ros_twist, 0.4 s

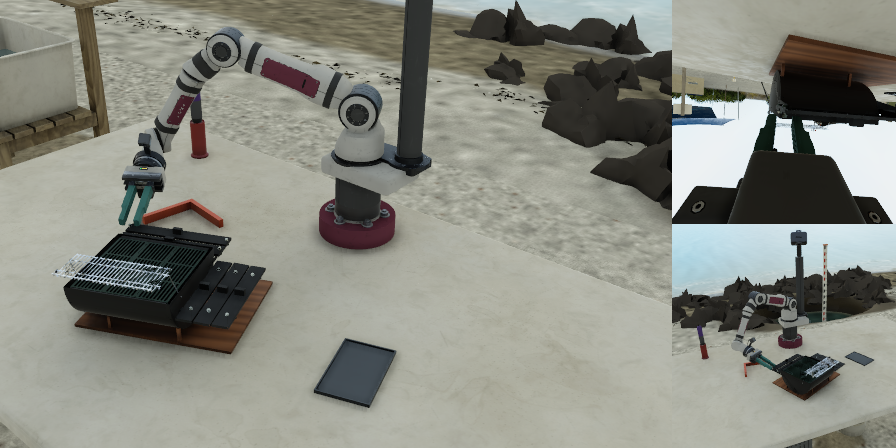R 409 -261 104, 77 56 -30, -59 81 0, 19. Camera 1178 902 839, -68 -55 -49, -64 77 1

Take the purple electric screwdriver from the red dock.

twist: {linear: {x: -0.021, y: -0.041, z: 0.060}, angular: {x: -0.17, y: -0.01, z: 0.06}}
gripper: {position: 0.019}
